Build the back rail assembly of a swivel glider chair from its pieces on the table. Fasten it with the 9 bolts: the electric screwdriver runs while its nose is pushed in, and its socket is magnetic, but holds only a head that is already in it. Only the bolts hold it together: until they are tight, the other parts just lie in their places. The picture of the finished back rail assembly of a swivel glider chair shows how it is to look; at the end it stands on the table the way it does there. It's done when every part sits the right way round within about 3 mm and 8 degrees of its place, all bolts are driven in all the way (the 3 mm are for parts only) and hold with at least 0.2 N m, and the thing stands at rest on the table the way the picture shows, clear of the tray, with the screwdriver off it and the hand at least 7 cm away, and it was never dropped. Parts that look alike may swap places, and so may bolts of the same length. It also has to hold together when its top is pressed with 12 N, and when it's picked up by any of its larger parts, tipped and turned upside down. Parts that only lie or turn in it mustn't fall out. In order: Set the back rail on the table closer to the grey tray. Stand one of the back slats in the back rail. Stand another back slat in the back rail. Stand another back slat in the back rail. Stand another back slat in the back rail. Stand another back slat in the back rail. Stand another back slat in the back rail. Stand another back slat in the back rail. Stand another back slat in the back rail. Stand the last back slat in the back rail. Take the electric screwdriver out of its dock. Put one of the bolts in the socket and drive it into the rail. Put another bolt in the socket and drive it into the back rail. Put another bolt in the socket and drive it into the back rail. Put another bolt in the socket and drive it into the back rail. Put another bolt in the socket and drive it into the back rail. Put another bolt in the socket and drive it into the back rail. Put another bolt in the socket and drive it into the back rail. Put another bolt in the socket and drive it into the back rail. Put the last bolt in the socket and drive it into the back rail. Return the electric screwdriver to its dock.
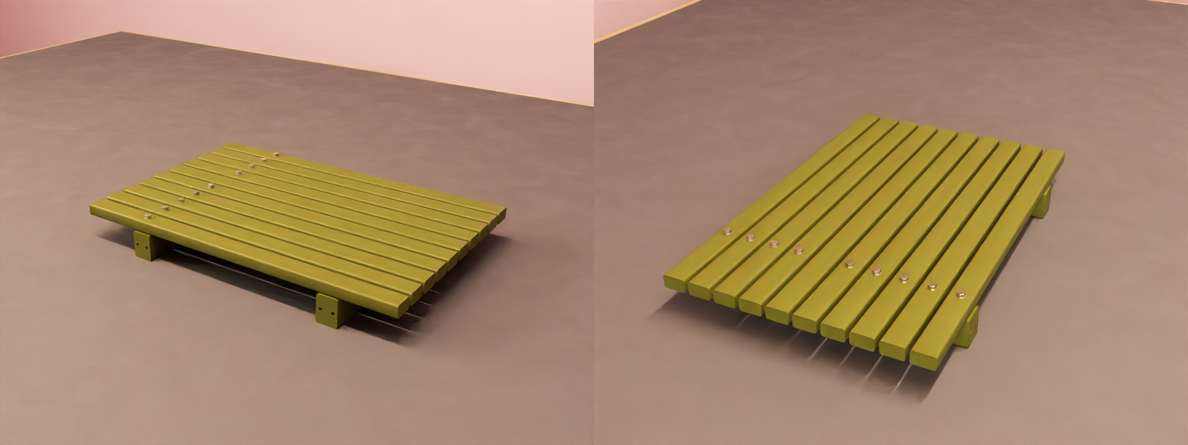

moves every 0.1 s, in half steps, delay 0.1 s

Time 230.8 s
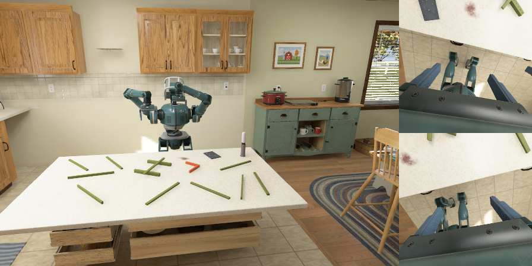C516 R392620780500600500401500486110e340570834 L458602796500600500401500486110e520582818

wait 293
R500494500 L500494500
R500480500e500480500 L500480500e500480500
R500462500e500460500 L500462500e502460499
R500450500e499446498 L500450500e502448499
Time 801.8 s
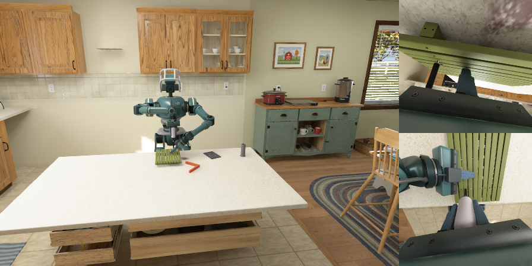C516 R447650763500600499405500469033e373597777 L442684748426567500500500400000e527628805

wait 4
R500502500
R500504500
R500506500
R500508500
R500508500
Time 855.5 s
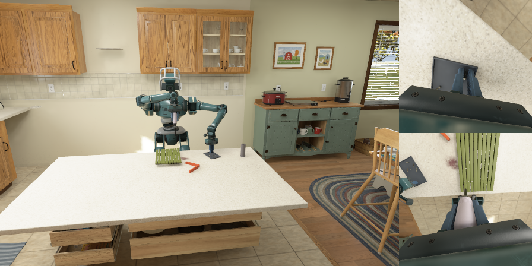C516 R451618766500600500405499469033e379579781 L530694773500600500588500547011e559607835

hold
hold
hold
hold
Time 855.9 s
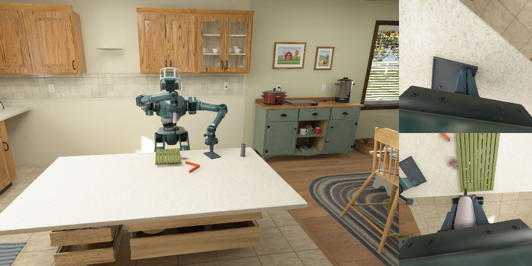C516 R451618766500600500405499469033e379579781 L530694773500600501588500547001e559607835

hold
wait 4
L499496498
L499484498
L494470501499502503500
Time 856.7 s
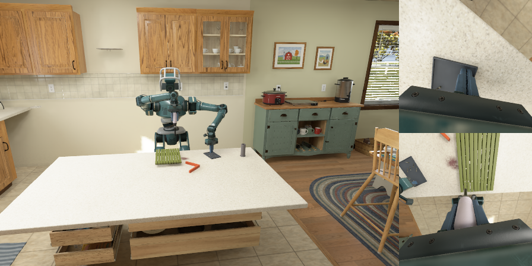C516 R451618766500600500405499469033e379579781 L530693773500600501588500547002e559607835

L478462501495512509500
L456464500489526520500
L432470496481542531500e511496524
L418478494474550538500
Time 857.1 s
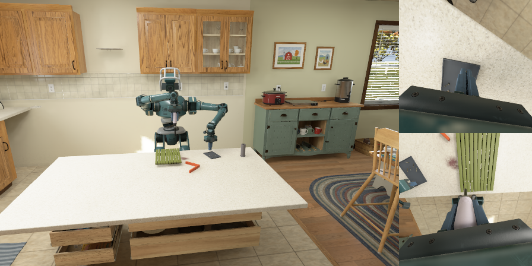C516 R451618766500600500405499469033e379579780 L522685773486599494594515530002e561605839

L411476492467554539500
L410476495463554539500
L407472494456552538500
L406472492453548537500
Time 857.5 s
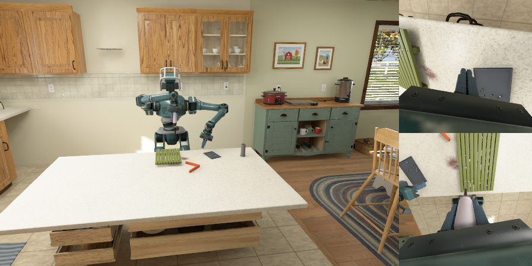C516 R451618766500600500405499469033e379579780 L505681771459589482591541491002e563608844

L406468492450546534500
L409466493444544532500
L409466493439540530500
L412468494438536528500
